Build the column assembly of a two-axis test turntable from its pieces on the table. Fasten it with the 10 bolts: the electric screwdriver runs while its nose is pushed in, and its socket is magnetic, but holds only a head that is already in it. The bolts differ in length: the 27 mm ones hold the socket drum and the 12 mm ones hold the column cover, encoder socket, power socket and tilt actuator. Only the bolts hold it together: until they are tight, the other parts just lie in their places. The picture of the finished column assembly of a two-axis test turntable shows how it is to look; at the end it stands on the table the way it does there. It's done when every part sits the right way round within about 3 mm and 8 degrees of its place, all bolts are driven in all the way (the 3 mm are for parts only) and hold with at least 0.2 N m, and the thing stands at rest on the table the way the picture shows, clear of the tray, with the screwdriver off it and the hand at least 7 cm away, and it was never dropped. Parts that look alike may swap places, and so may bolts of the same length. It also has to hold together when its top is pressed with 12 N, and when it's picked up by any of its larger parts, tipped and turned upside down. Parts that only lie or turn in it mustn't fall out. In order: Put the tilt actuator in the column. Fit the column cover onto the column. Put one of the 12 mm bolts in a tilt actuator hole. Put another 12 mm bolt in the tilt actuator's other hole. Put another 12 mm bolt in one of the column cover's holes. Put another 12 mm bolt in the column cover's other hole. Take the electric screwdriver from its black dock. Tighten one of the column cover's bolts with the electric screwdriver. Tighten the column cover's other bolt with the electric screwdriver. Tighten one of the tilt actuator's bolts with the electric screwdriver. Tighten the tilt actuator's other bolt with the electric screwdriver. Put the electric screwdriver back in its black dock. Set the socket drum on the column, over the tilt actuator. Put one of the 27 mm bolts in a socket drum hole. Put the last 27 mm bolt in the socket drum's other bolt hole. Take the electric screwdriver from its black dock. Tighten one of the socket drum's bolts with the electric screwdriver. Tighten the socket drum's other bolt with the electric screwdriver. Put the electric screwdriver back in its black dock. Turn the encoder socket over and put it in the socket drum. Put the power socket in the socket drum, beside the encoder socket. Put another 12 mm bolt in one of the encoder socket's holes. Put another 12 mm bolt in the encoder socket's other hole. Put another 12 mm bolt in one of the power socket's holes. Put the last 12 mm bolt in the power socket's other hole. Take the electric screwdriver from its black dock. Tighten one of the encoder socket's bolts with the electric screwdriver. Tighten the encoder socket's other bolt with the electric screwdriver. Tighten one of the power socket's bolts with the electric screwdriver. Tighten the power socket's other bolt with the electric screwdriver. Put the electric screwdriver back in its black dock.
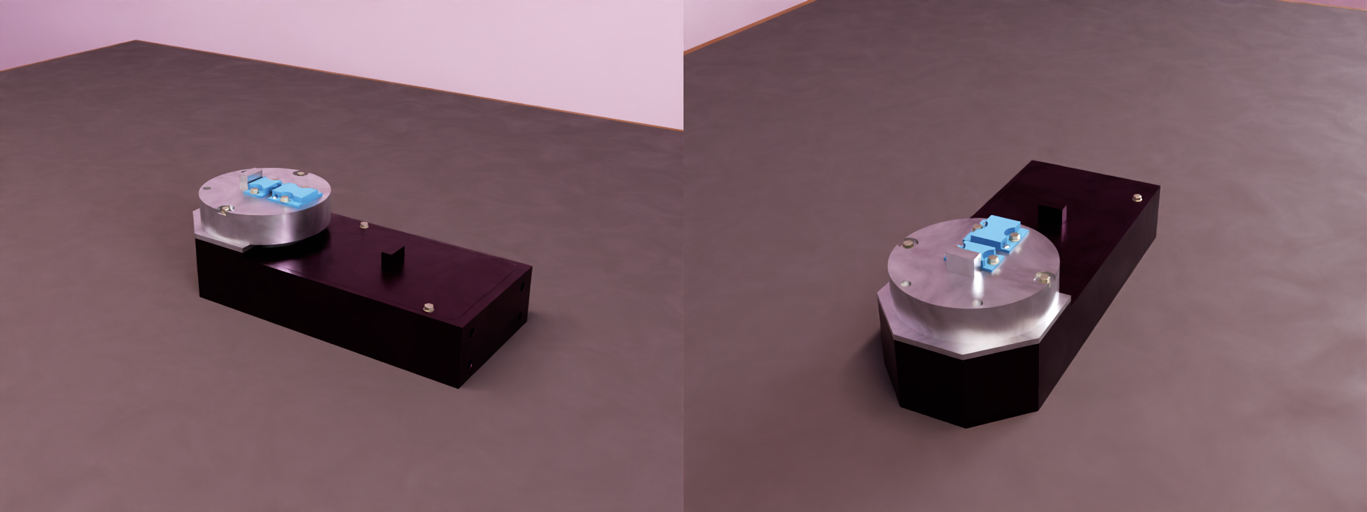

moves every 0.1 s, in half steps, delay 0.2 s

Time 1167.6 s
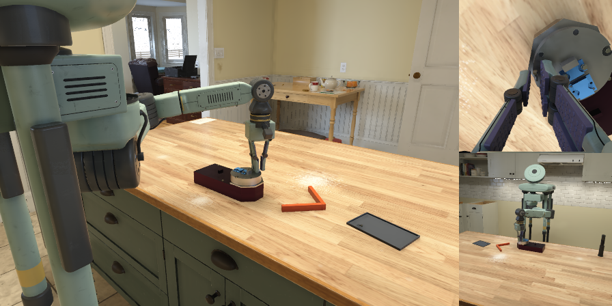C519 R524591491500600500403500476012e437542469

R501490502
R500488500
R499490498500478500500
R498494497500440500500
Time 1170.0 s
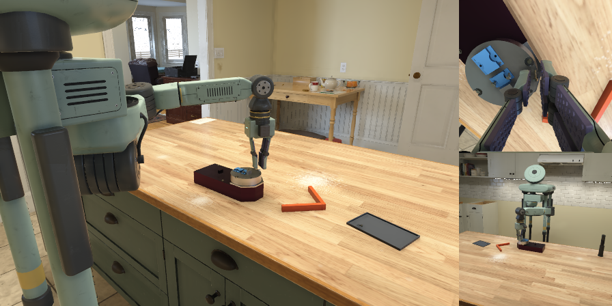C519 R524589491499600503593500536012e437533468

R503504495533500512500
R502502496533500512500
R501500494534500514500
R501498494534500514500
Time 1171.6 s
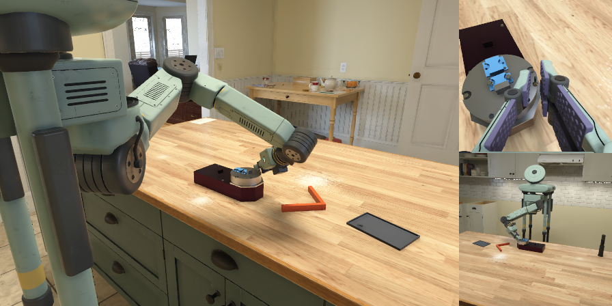C519 R525591487467547582593500537012e471521462

R502506496530500512500e569492474
R500502497523500510500e560484470
R499502498516500508500e541488478
hold
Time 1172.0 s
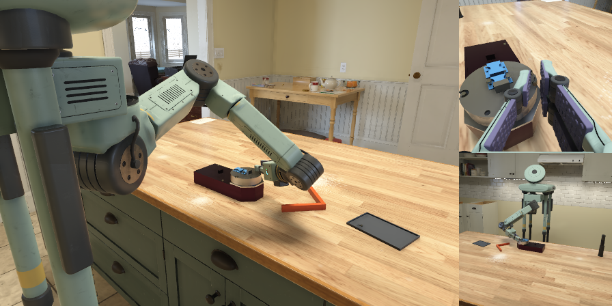C519 R526592486464527589593500537012e481521459

hold
R500500500
hold
hold
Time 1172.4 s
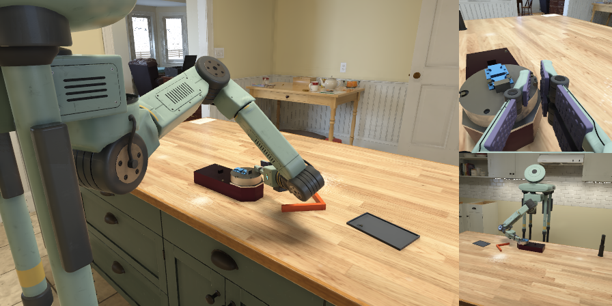C519 R526592486463519591593500537012e486520456

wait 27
R500502500
R500506500
hold
hold
R500500500500500500488
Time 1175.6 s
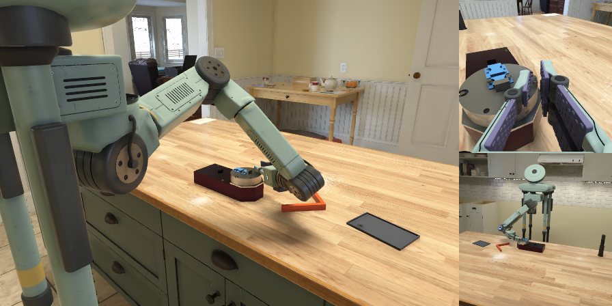C519 R526593486463519591593500537012e486520456

hold
hold
hold
hold
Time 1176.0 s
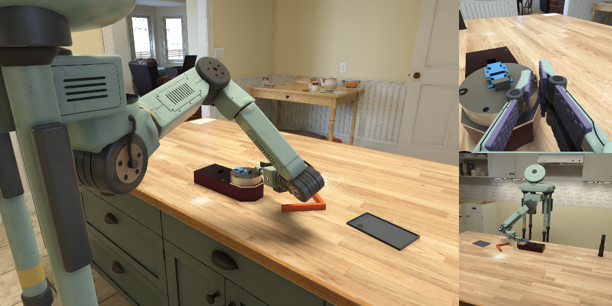C519 R526593486463519591593500537007e487520456

hold
hold
hold
hold
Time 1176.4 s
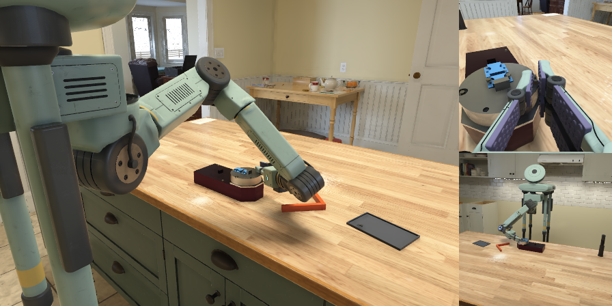C519 R526593486463519591593500537006e487520456

hold
hold
hold
hold
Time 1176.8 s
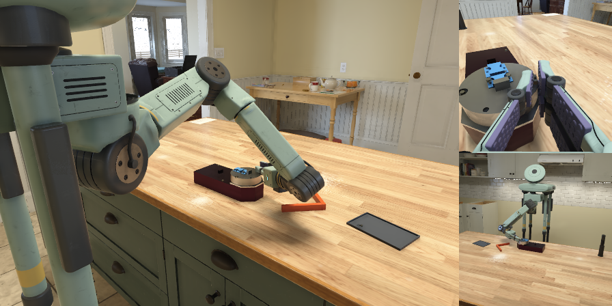C519 R526593486463519591593500537006e487520456

hold
hold
hold
hold
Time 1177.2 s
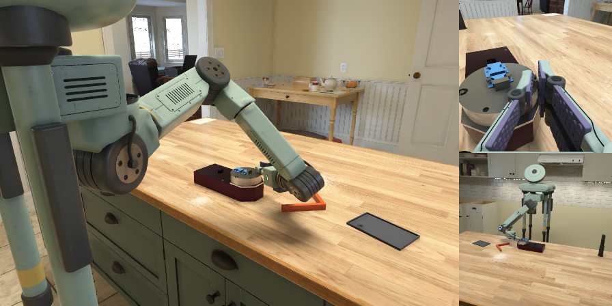C519 R526593486463519591593500537006e487520456

hold
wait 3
R500496500
R500484500
R498472501496500498500
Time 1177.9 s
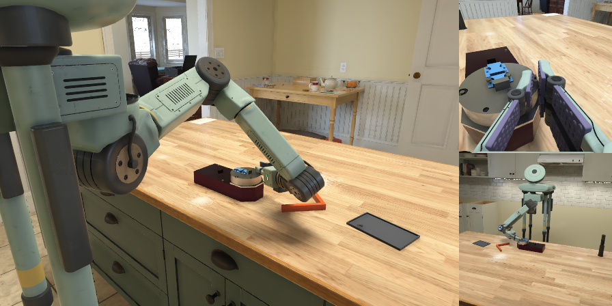C519 R526593486463519591593500537006e486520456

R494468499488500494500
R487472500476500489500
R478482502462500484500
R472488504450500481500
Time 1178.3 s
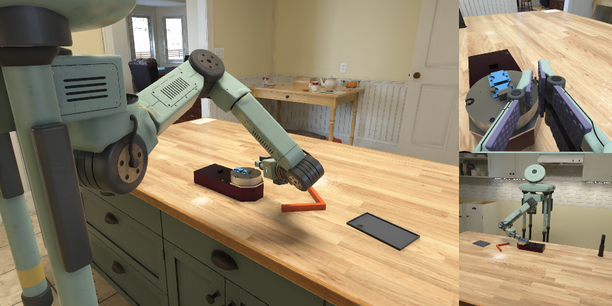C519 R525587486465529589593500537006e480513457

R468490505443500479500e369484524
R468490505441500477500e354524534
R465490507440500476500e354540528
R466490509443502476500
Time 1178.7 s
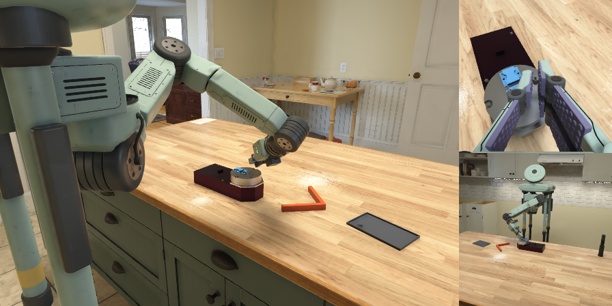C519 R519585487472565571593501537006e454510461

R466492509440502476500
R466496509441500477500
R469500509443500479500
R472506507448502480500
